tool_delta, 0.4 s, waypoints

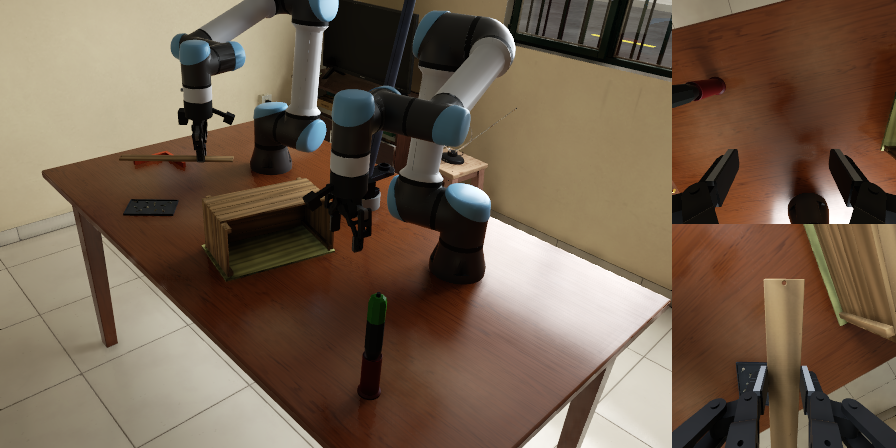R -347 648 1529, -1 100 1, 8 1 -100, 30. L 48 615 1042, 0 100 1, -50 -1 87, 84. Camera 1638, 2 49 87, 100 -4 0

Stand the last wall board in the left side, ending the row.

R623584499499501478491 L500500500500500500500
